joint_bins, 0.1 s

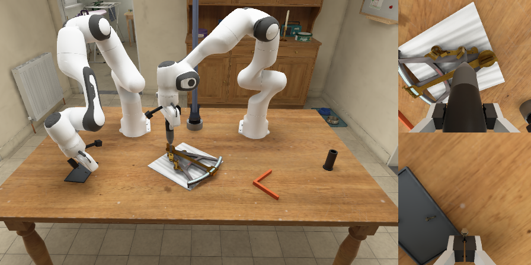R joints -51 20 32 139 -4 37 25, 486 -469 74, -18 21 -96, 65 76 4, 2. L joints 13 12 46 125 -14 46 3, 355 -110 224, 3 -1 -100, -91 -42 -2, 37. Camera 1387 28 822, -85 0 -53, -1 100 1

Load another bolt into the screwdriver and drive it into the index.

128 134 133 120 141 149 129 0 127 125 129 127 131 130 126 88
